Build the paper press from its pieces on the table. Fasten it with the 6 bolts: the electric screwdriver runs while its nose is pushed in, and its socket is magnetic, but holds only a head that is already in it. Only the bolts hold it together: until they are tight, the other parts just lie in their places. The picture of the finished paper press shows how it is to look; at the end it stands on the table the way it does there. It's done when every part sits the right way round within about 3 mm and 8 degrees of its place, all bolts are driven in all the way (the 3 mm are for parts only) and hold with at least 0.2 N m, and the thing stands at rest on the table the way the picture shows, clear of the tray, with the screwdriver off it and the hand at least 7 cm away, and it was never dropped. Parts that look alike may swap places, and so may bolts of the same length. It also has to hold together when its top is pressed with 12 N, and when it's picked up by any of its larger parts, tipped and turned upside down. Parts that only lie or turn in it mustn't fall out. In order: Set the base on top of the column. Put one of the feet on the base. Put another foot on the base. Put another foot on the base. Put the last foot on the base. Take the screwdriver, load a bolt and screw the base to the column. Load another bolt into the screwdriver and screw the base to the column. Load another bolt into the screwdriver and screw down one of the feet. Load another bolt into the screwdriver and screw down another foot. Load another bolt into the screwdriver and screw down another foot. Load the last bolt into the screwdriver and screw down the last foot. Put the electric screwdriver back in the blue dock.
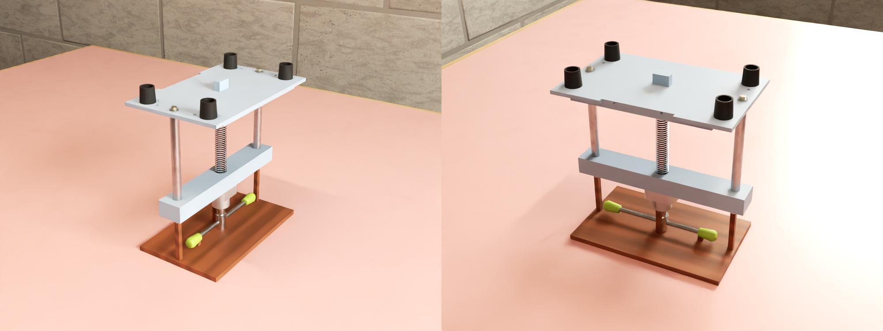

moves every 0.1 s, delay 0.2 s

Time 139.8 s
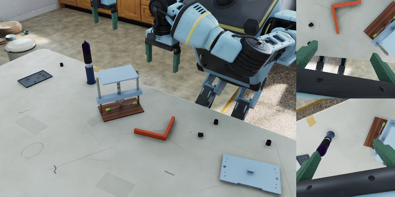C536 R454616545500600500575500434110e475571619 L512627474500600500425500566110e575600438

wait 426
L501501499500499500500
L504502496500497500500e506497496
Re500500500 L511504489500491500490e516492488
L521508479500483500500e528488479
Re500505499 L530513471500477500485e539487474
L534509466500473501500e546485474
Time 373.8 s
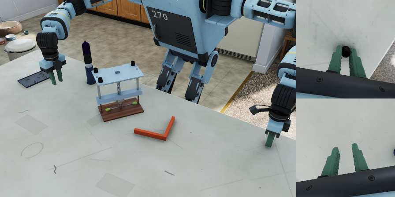C536 R391682534500600500560500580027e408610607 L613693440500600500550500587016e645596496

L494477502
L487469505
L479465507
L470465508
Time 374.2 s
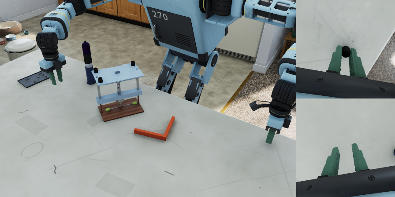C536 R391682534500600500560500580027e408610607 L611685440500600500550500587016e648595499

L464467509
L460470510
L458471511
L458472511
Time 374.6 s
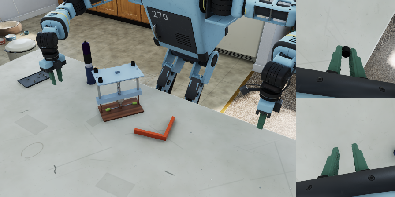C536 R391682534500600500560500580027e408610607 L597670444500600500550500586016e647594498

L458472511
L457473512
L456475512e479494478
L455476512
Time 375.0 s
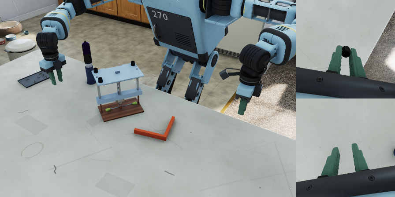C536 R391682534500600500560500580027e408610607 L579658449500600500550500586016e641593491

L454477512e472489475
L454479512
L453477511e466487476
L454480513
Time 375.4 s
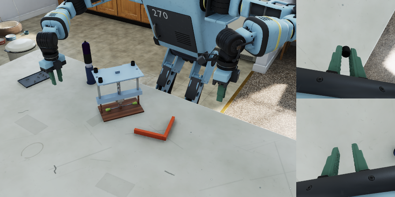C536 R391682534500600500560499580027e409609607 L559647455500600500550500586016e629589481

L454480512
L454485512e460487482
L457492511
L464499510
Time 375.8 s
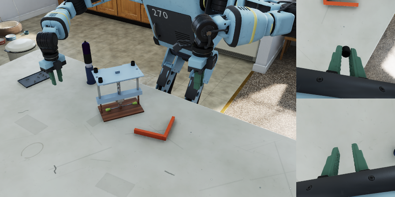C536 R391682534500600500560500580027e409609607 L539639460500600500550500586016e613584472

L475504508
L488503503
L496502501
hold
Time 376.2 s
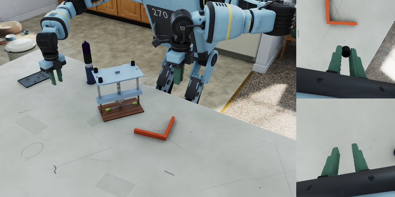C536 R391682534500600500560499580027e409609607 L525638464500600500550500586016e602583468

L499501500
hold
hold
hold
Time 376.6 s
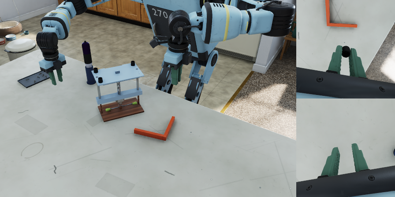C536 R391682534500600500560500580027e409609607 L525639464500600500550500586016e602583468

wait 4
B500498500
B500494500
B500489500
B500483500
B500477500
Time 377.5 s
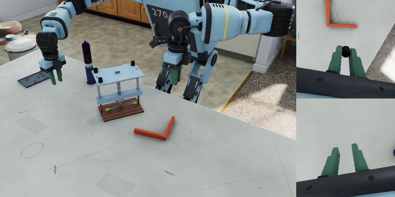C536 R390682535500600500560500580027e407609608 L524639465500600500550500586016e600583470

B500472500
B500469500
B500467500
B500465500
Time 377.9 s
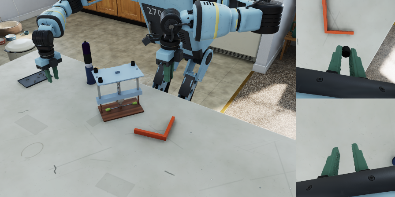C536 R382682542500600500560500580027e399609616 L516639472500600500550500586016e591583477

B500464500
B500465500
B500466500
B500468500
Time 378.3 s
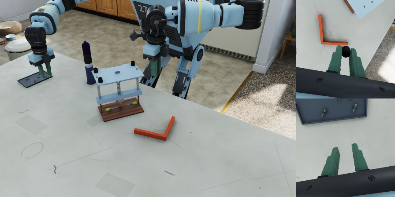C536 R370682552500600500560500580027e387609626 L504639482500600500550500586016e580583488

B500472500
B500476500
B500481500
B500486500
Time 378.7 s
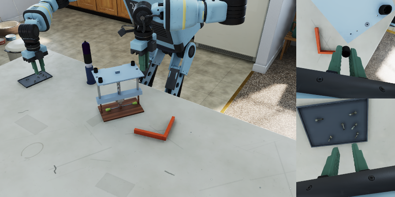C536 R360682561500600500560500580027e378609635 L494639491500600500550500586016e570583496

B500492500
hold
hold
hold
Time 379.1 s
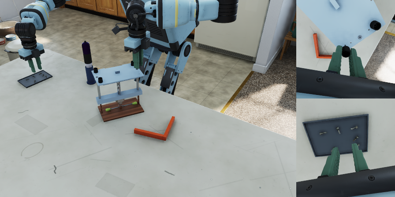C536 R356682565501600500560500580027e375609637 L490639495500600500550500586016e567583499

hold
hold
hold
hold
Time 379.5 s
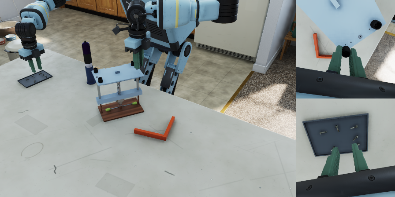C536 R356682564500600500560500580027e375609637 L490639494500600500550500586016e567583499

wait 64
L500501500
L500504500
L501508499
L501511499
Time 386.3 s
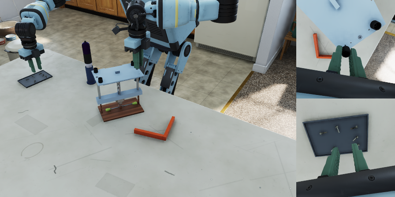C536 R356682564500600500560500580027e375609637 L490639494500600500550500586016e567583499

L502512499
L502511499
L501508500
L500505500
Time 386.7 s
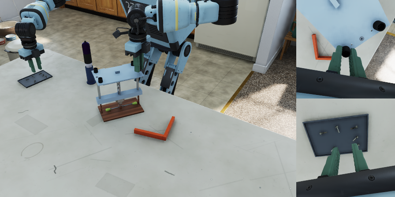C536 R356682564500600500560500580027e375609637 L491644494500600500550500586016e568585499

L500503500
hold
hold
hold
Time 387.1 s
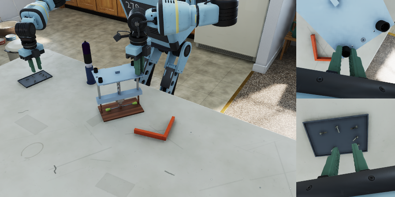C536 R356682564500600500560500580027e375609637 L491646494500600500550500586016e568586499

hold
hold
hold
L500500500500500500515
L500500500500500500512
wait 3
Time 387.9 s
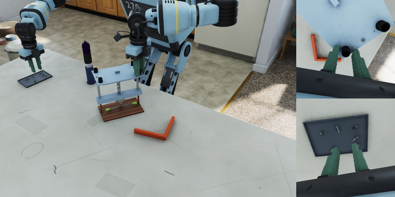C536 R356682564500600500560500580027e375609637 L491646494500600500550500586028e568586499

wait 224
R500501500500500500503
R498502501500499500500 L500498501
R495506502500497500489 L500494501
R489513503500494500500 L498486502
R485518504500492500484 L495479505500500500506
R486518504500493500500 L488474511
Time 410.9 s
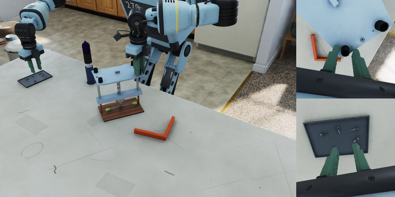C536 R355684565500600500557500582021e375611637 L491644494500600500550500586028e568585499

R490516503500495500500 L480473519500500500507e481485497
R495513502 L472477526
R498509500 L467481531500500500507
R499504499499500501500 L465484534
